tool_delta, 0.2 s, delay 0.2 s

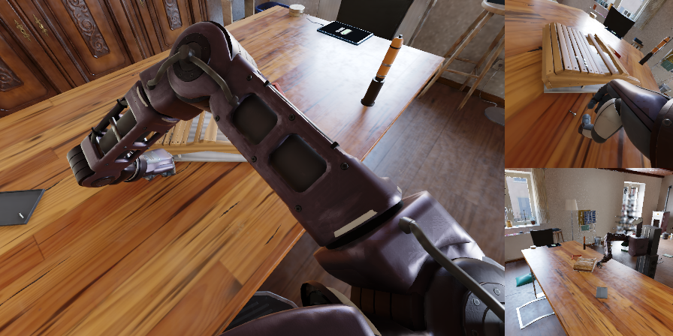R -236 462 332, -16 98 14, 65 0 76, 5, tips 14 27 90, 15 52 91, 6 36 62, -8 34 55, -18 33 50. Base. Head -24 53. Camera 498, 0 80 60, 100 0 0

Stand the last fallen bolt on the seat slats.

R496499517500500500499t500500500i500499500m500500500r500500500l500500500
